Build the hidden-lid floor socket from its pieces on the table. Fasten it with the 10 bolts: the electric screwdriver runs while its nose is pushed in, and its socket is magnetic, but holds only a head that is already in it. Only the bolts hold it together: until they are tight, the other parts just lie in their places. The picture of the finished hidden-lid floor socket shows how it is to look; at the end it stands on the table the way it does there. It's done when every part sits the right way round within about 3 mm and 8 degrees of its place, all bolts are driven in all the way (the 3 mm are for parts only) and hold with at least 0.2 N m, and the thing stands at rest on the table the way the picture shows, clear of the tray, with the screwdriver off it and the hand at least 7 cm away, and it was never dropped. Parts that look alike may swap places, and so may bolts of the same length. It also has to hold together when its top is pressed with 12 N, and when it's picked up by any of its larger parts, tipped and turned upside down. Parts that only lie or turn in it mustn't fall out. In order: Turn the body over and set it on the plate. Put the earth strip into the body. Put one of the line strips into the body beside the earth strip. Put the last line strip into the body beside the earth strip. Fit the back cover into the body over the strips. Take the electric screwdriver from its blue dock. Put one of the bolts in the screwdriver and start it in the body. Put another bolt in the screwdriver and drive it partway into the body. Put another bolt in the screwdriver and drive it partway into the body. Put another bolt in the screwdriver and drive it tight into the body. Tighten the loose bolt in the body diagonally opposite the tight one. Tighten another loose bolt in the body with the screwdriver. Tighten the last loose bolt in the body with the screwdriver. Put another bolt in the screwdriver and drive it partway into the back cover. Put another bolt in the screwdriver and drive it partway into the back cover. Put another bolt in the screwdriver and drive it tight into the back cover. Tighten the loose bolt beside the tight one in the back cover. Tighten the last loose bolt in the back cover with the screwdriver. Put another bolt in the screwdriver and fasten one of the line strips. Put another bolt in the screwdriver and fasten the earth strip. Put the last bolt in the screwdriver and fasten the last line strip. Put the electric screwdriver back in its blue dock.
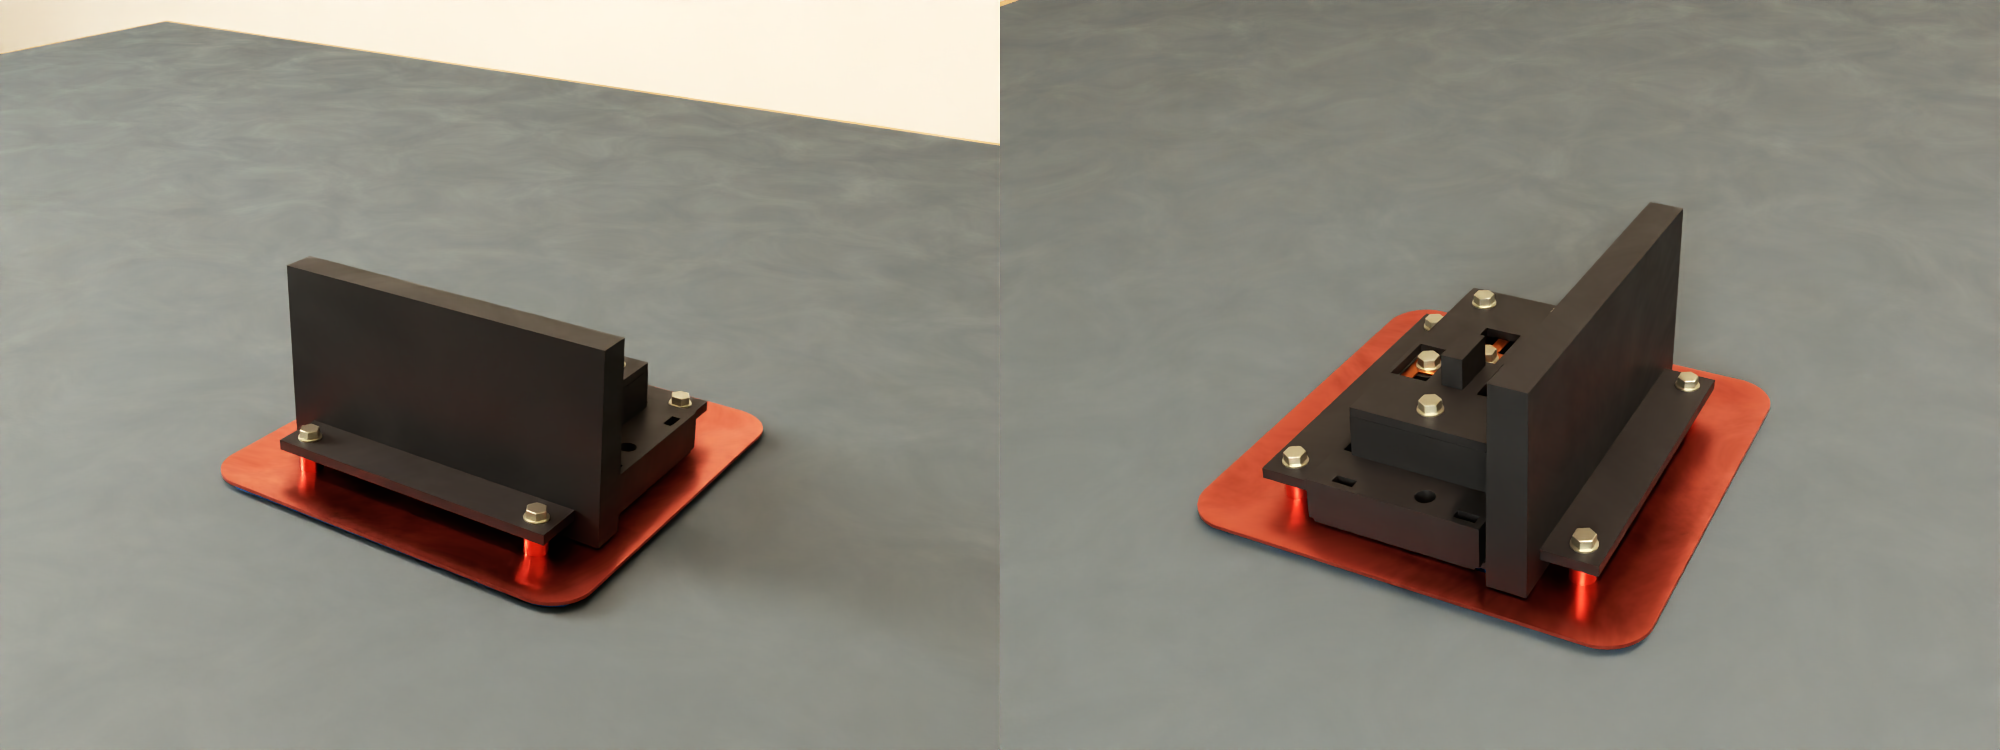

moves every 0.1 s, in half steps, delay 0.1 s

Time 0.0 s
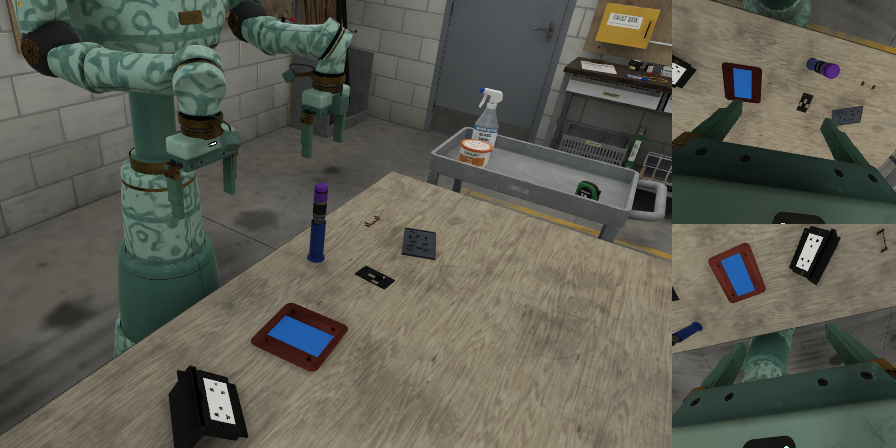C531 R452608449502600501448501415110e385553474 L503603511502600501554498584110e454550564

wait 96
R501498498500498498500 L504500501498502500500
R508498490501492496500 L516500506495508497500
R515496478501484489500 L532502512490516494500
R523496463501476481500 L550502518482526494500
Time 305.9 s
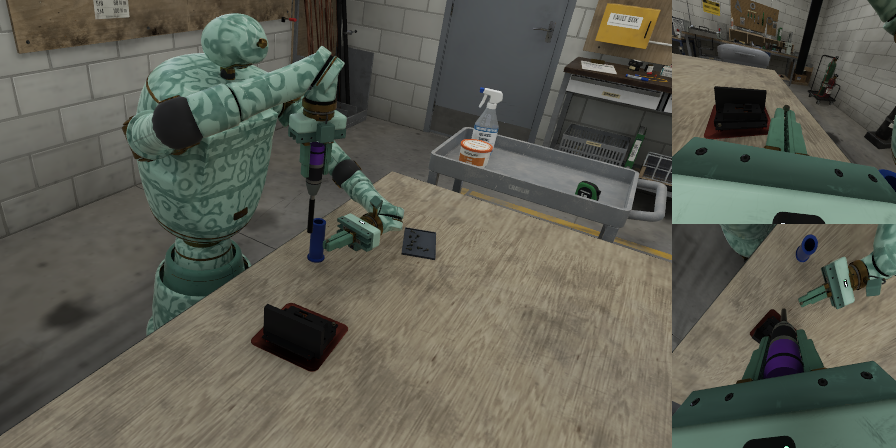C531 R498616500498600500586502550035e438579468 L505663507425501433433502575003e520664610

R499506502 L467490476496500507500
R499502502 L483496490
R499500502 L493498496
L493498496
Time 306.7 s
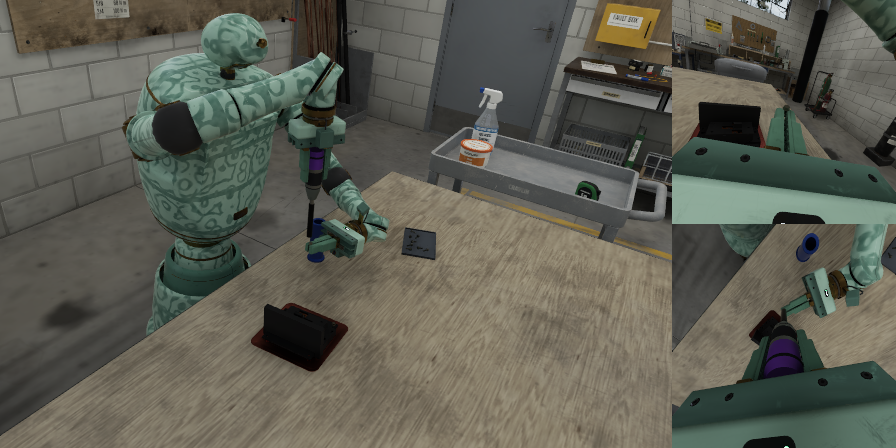C531 R498618500498600500586502550035e438581467 L496661500426493433433500574003e514667604

hold
hold
hold
hold
L498498500
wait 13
R500496500
R501498498
R500500494
R502502491
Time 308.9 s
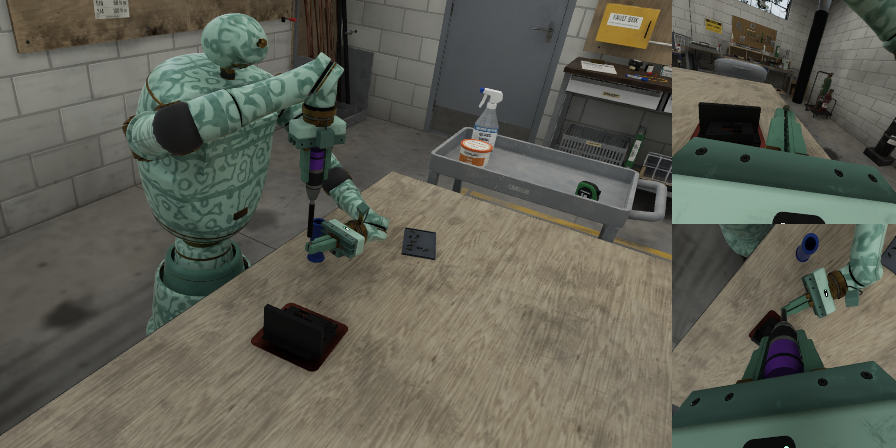C531 R498618500498600500586502550035e438581467 L496660499426493433433500574003e514667604

R503502489
R502504493
R501504496
R500502498
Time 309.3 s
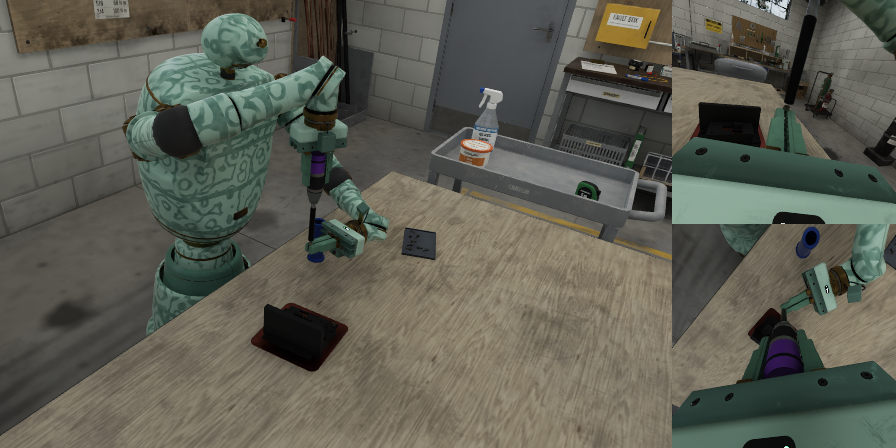C531 R499620498498600500586502550035e438582466 L496660499426493433433500574003e514667604

R500502500
R499502502
hold
R498498500500500498500 L500496502505500495500
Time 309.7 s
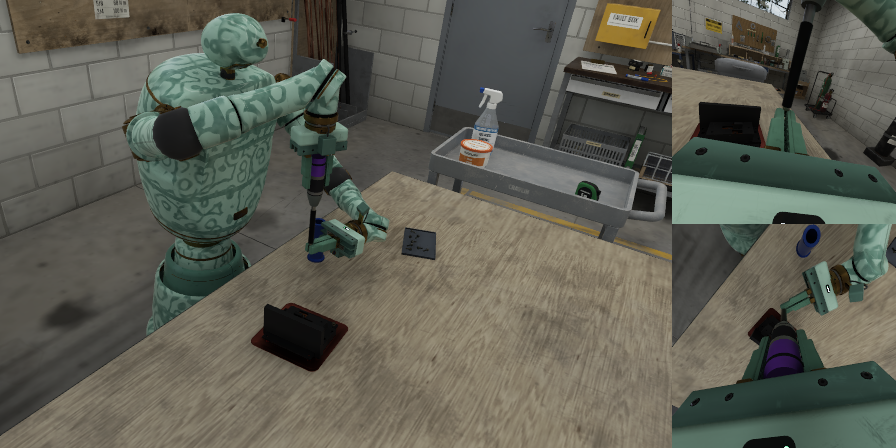C531 R499621497498600500586502550035e438583466 L496661499426493433433500574003e514667604

R499498502 L500496502509500487500
L501498504514500482500
R500500502 L501498504520500480500
L501498504519500479500
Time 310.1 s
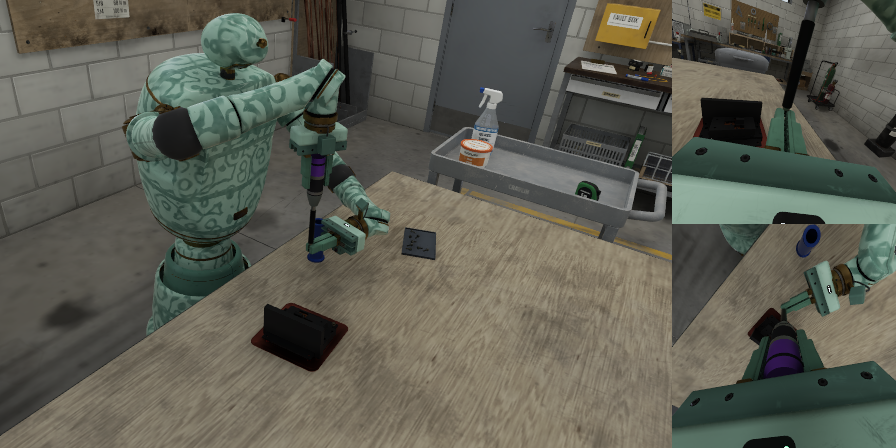C531 R499621497498600500586502550035e438583466 L497661500426504433433501574003e518664605

L501496504518500481500
L501496504510500489500
hold
hold
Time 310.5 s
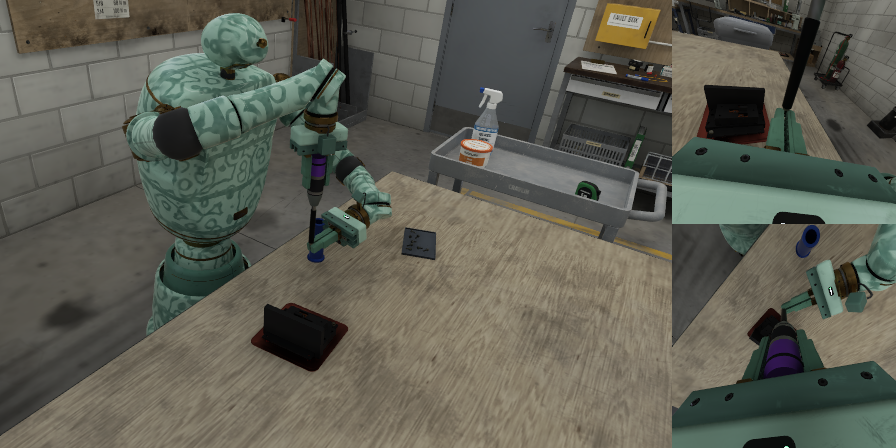C531 R499621497498600500586501550035e438583466 L497661500428522435433500574003e524658606

hold
L498496500
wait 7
R500500502500506498500
R500498502500518498500
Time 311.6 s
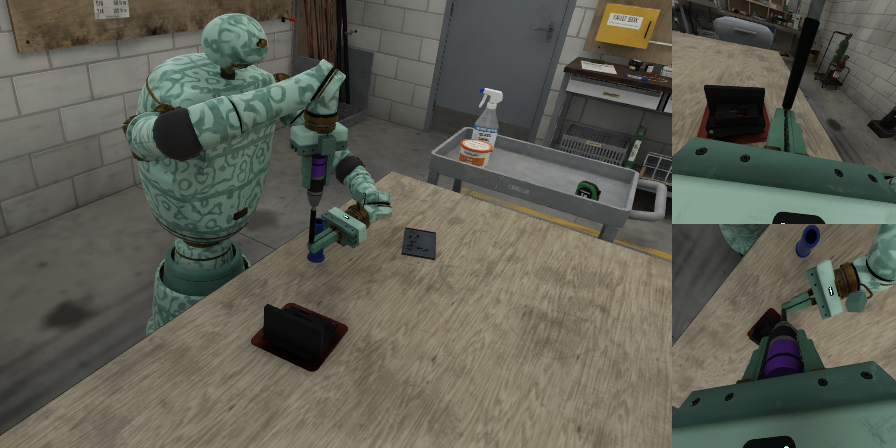C531 R499621497498600500586501550035e438583466 L497661500428522435433500574003e524658606

R500498502500534498500
R498498500500550498500
R498498500500562498500
R498500500500572500500
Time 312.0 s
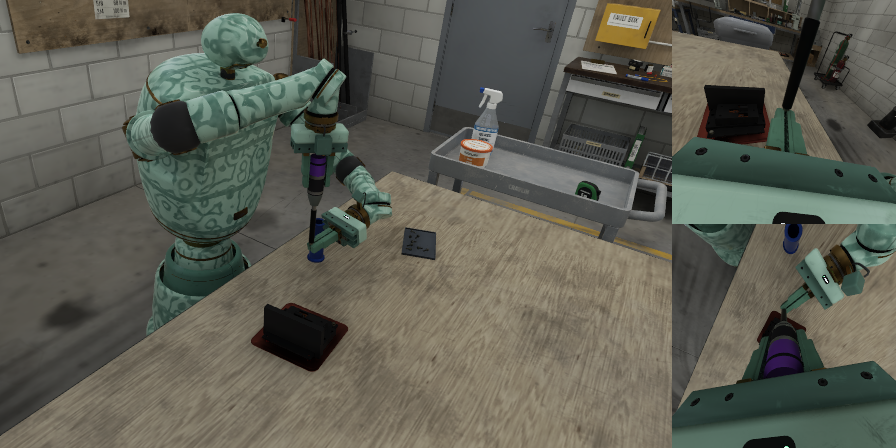C531 R499621498498600500596502528035e437580467 L497661500428522435433500574002e524658606

R500500502498578500500
R500498502498578499500
R498498500500574498500
R498498500500568498500
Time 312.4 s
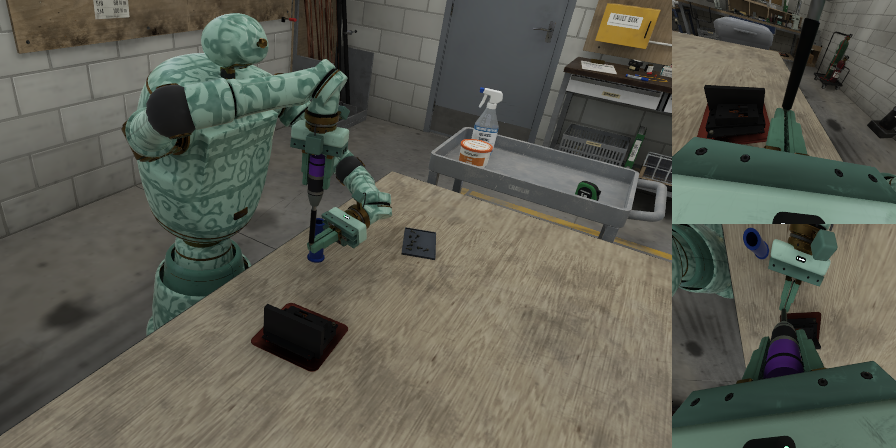C531 R498621498498600501596502472035e435574469 L497661500428522435433500574003e524658606

R500500500498552499500
R500500502498526500500
hold
R498498500500500498500
